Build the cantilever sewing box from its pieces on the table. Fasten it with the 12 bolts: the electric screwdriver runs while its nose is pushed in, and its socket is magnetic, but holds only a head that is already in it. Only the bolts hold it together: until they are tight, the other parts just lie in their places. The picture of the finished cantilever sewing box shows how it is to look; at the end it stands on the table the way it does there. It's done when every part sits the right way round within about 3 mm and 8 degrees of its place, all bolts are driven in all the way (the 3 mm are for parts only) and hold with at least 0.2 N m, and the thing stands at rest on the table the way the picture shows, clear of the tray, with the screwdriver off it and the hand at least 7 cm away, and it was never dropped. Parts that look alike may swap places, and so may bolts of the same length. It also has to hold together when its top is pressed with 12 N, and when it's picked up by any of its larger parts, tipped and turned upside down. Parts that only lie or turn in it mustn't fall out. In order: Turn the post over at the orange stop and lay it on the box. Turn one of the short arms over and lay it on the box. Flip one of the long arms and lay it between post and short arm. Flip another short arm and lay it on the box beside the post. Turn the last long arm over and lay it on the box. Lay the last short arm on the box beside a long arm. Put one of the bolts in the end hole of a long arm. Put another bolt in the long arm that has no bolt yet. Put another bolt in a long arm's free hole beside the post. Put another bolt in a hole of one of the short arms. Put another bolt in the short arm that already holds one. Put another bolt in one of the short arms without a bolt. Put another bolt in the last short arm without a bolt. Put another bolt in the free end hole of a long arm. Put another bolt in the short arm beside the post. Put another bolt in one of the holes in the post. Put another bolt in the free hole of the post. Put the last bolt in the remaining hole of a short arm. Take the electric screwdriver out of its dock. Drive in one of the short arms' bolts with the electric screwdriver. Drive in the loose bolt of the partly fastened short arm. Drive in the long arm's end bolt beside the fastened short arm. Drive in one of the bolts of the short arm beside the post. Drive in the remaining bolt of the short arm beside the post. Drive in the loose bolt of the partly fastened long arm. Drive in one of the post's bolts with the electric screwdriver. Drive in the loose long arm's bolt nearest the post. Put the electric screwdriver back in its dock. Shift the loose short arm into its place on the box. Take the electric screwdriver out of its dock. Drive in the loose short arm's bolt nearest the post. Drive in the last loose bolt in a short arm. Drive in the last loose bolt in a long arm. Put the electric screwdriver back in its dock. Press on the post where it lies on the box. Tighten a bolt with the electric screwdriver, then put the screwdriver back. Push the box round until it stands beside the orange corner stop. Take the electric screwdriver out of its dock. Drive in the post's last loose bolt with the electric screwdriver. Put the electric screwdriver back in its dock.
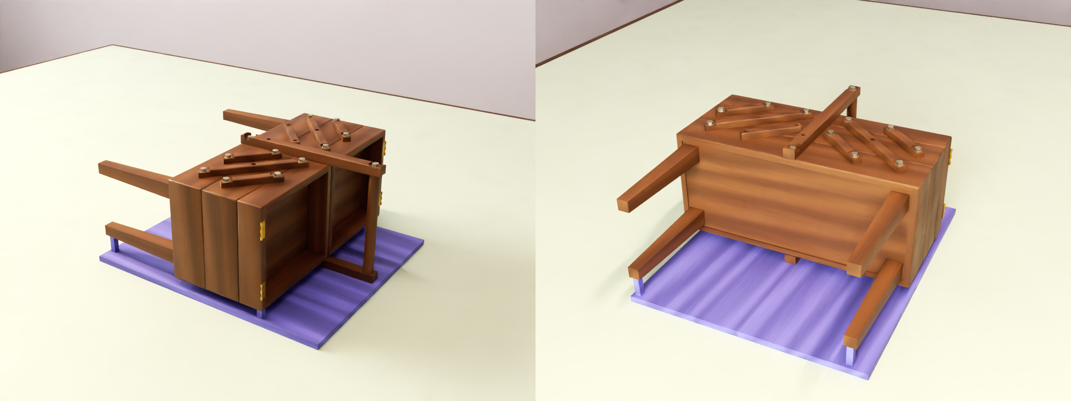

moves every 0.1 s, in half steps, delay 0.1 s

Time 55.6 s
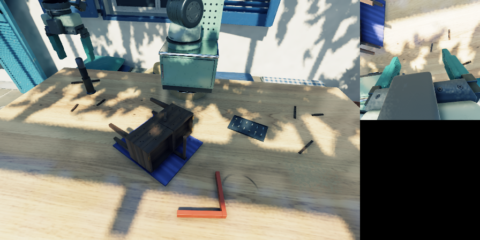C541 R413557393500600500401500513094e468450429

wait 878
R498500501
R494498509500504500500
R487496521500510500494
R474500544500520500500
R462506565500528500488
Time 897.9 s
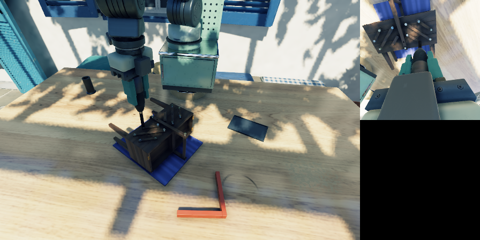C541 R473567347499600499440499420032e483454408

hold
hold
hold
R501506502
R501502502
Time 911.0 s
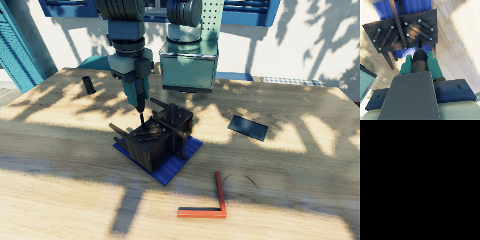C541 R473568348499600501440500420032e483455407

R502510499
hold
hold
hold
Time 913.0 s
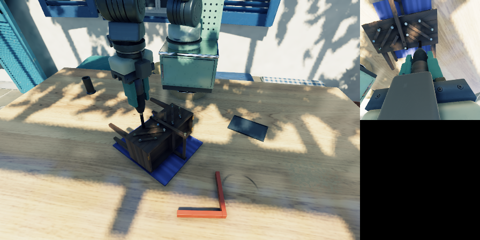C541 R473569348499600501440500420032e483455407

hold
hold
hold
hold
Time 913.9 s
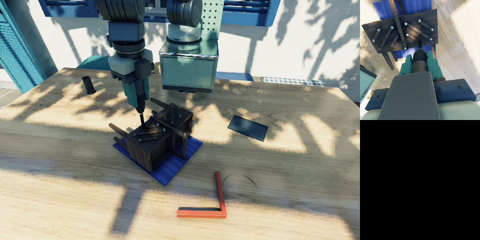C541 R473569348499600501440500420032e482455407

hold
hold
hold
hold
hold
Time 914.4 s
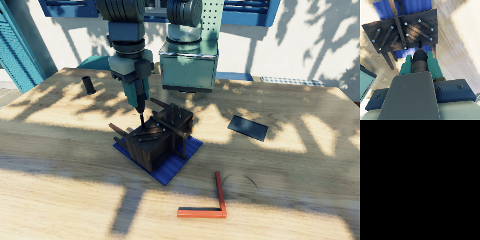C541 R473569348499600501440500420032e482455407

hold
hold
hold
hold
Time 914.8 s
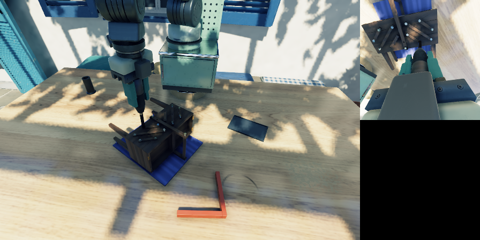C541 R473569348499600501440500420032e482455407

hold
hold
hold
hold
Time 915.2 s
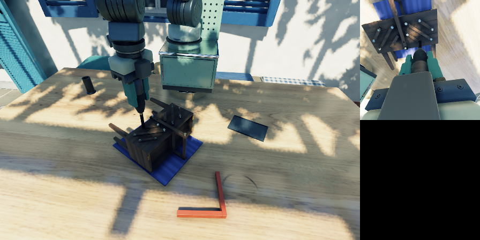C541 R473569348499600501440500420032e482455407

hold
hold
hold
hold
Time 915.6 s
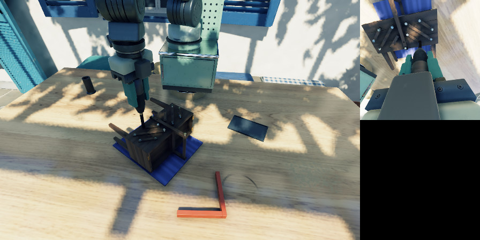C541 R473569348499600501440500420032e482455407

hold
hold
hold
hold
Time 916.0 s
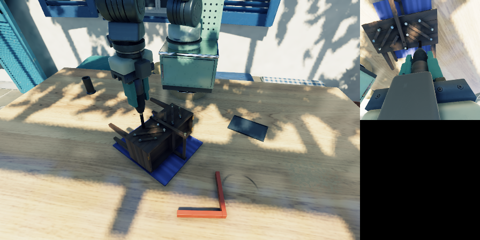C541 R473569348499600501440500420032e482455407

hold
hold
hold
hold
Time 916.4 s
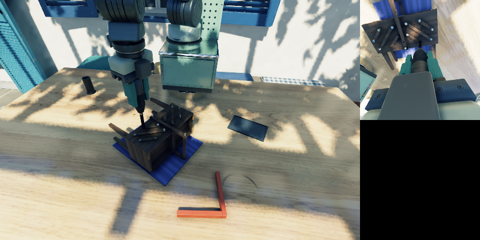C541 R473569348499600501440500420032e482455407

hold
hold
hold
hold
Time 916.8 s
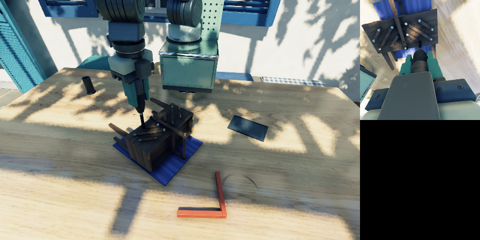C541 R473569348499600501440500420032e482455407

hold
hold
hold
hold
hold
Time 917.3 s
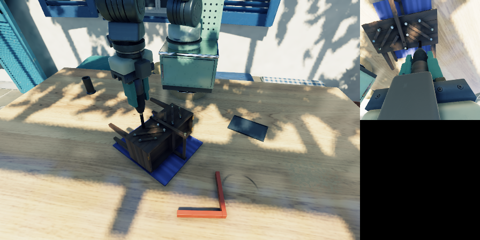C541 R473569348499600501440500420032e482455407

hold
hold
hold
hold
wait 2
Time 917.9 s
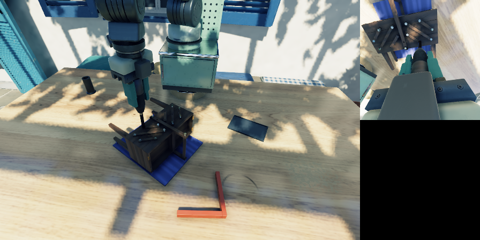C541 R473569348499600501440500420032e482455407

hold
hold
hold
hold
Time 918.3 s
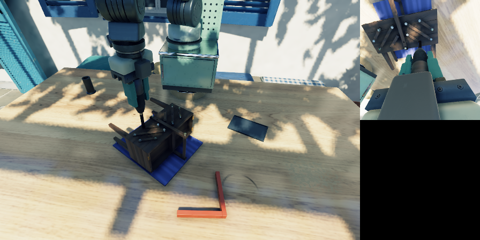C541 R473569348499600501440500420032e482455407

hold
hold
hold
hold
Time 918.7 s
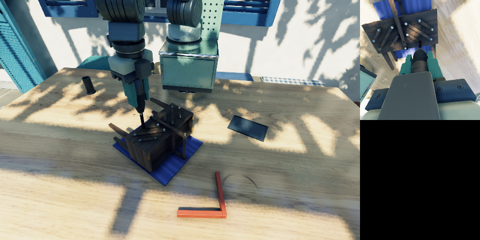C541 R473569348499600501440500420032e482455407

hold
R501486502
R501448502
R507442503
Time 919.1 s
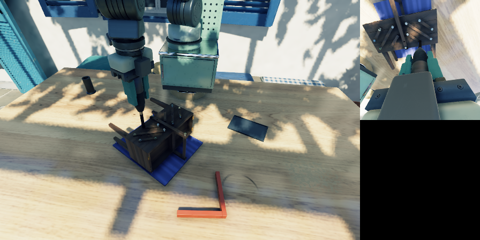C541 R473566348499600500440500420032e483454407

R517462503
R533488506
R548494506
R549492505
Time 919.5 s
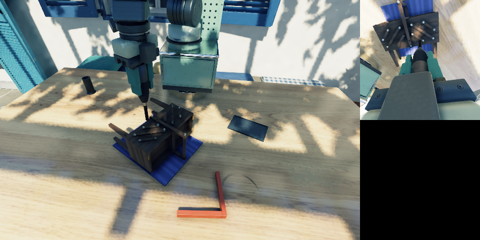C541 R478560349500600500440500420032e486451412

R539494505
R522496504
hold
hold
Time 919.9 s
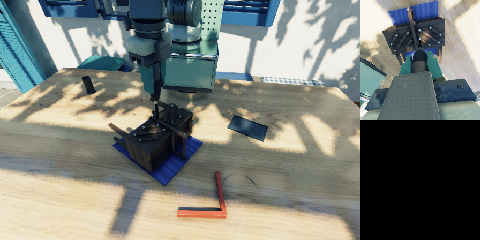C541 R485559350499600500440500420032e489449413

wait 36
R500502500
R500510500
R501520502
R498526501
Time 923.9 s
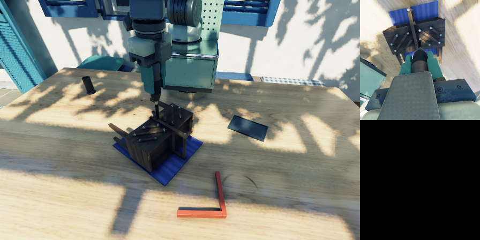C541 R485560350500600500440500420032e489450413

R498524501
R498518501
R500510500
R500506500
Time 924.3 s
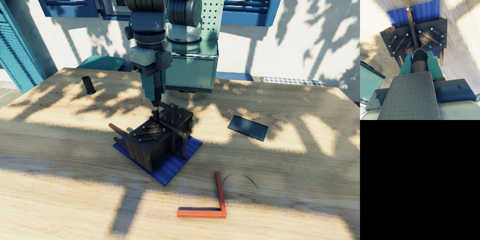C541 R485565350500600500440500420032e488451410

hold
R500502500
hold
hold
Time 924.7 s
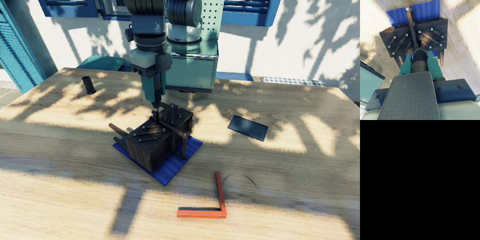C541 R485566350499600500440500420032e488452410

hold
hold
hold
hold
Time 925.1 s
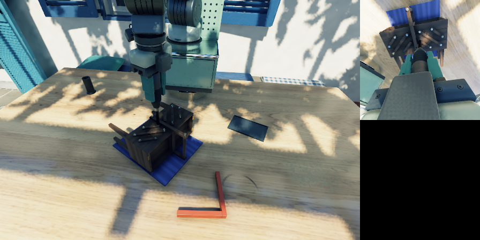C541 R485566350499600500440500420032e488452409

hold
hold
hold
hold
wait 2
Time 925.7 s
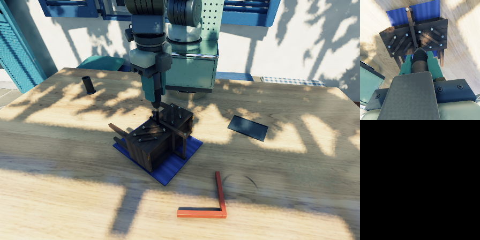C541 R485566350500600500440500420032e488452410

hold
hold
hold
hold
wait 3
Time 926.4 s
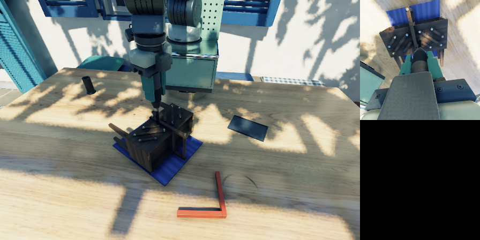C541 R485566350499600500440500420032e488452409

hold
hold
hold
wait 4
R500504500
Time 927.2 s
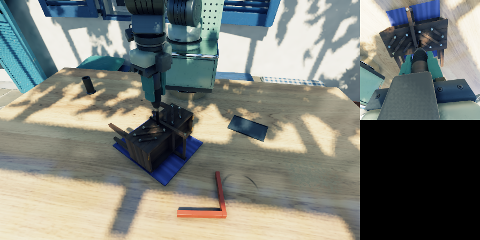C541 R485566350499600500440500420032e488452410

R500506500
R500506500
R500506500
R500508500
hold
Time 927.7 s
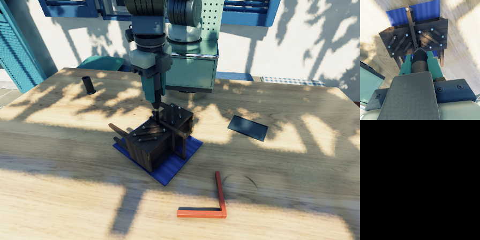C541 R485566350499600500440500420032e488452409

hold
R500506500
R500508500
hold
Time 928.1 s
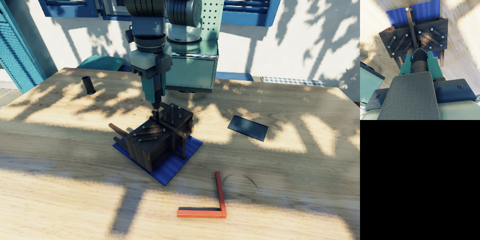C541 R485566350499600500440500420032e488452409

hold
hold
R500508500
hold
hold
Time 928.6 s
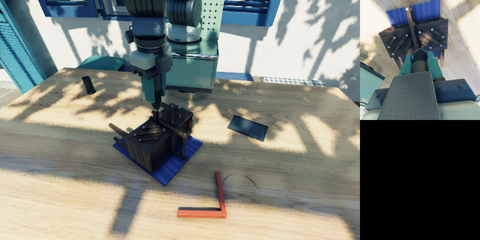C541 R485567350499600500440500420032e488452409

hold
hold
hold
hold
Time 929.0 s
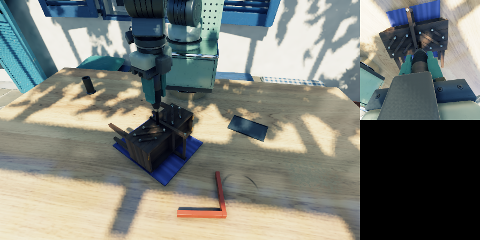C541 R485567350500600500440500420032e488452409

hold
hold
hold
hold
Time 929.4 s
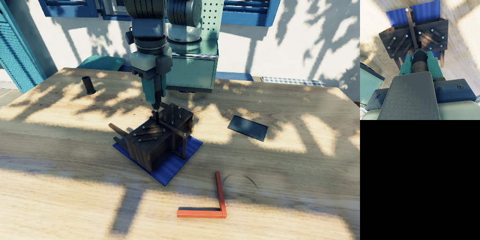C541 R485567350500600500440500420032e488452409

hold
hold
hold
R498502501
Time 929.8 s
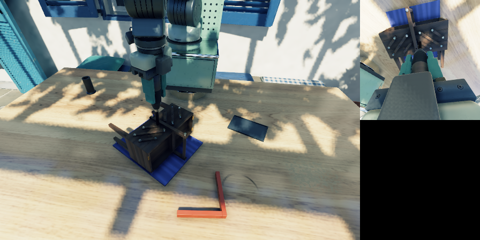C541 R485567350500600500440500420032e488452409

R498500501
R498498501
R498496501
R498494501
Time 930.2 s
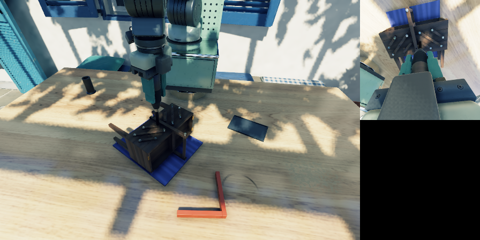C541 R485567350500600500440500420032e488452409

R498492501
R498492501
R498494501
hold
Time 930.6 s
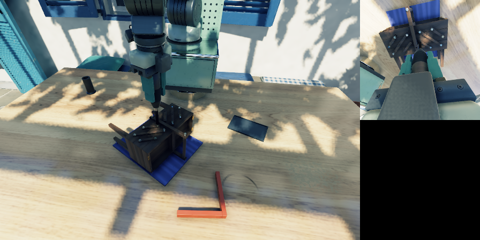C541 R484566350500600500440500420032e488452410

hold
R500498500
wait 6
R500502500
R500506500
R500508500
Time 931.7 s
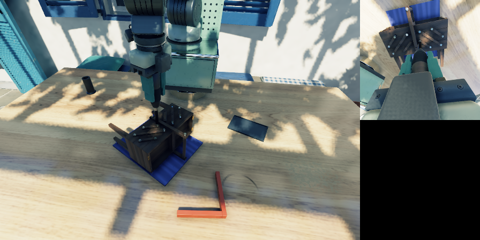C541 R484566350500600500440500420032e488452410

R498512501
hold
hold
hold
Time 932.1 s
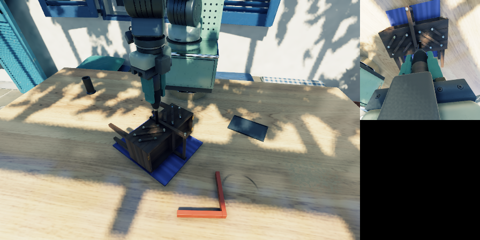C541 R484567350500600500440500420032e488452409

hold
R500508500
hold
hold
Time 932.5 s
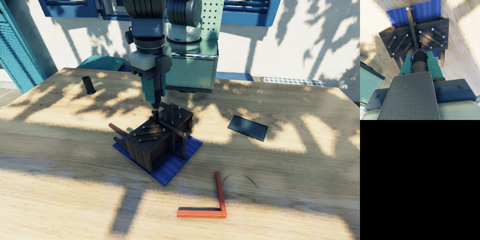C541 R485567350500600500440500420032e488452409

R496508501
hold
hold
hold
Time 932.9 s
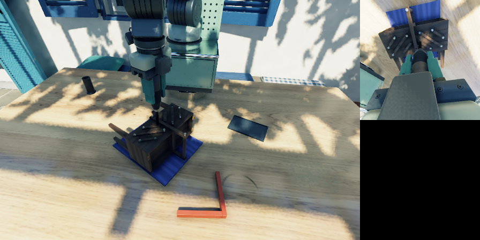C541 R485568350500600499440500420032e487452409

hold
hold
hold
hold
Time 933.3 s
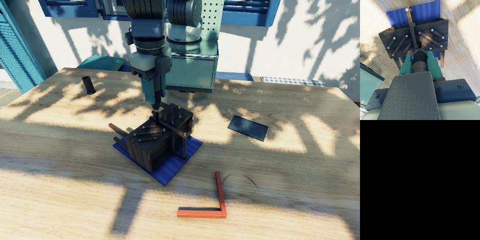C541 R485568350500600499440500420032e487452409

hold
hold
R498506501
R498508501
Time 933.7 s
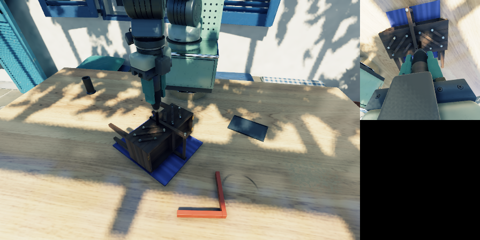C541 R485568350500600499440500420032e487452409

hold
R498508504
R498508504
hold
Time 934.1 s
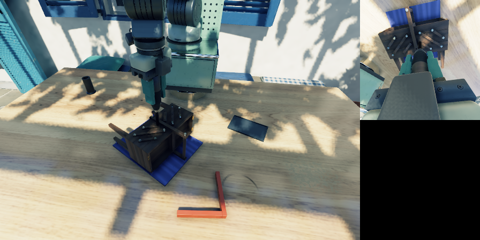C541 R485568350500600499440500420032e487452408

R498508501
hold
hold
hold
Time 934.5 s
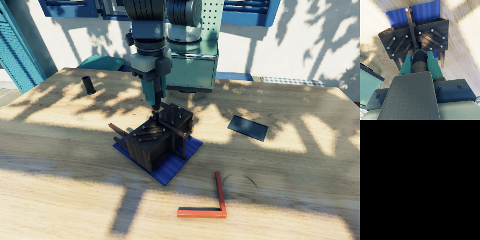C541 R485568350500600500440500420032e487453408

hold
hold
hold
hold
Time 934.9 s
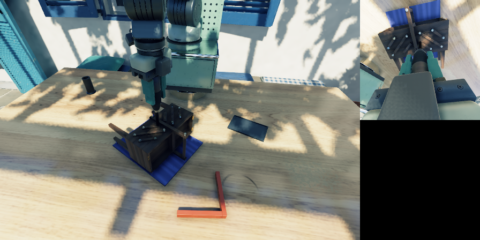C541 R485568350500600500440500420032e487453408

hold
hold
R497508502
hold
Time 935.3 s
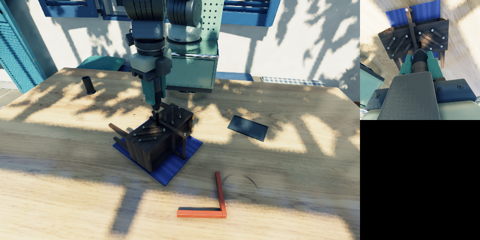C541 R485568350500600500440500420032e487453408

R497508502
R499508503
R499510503
hold
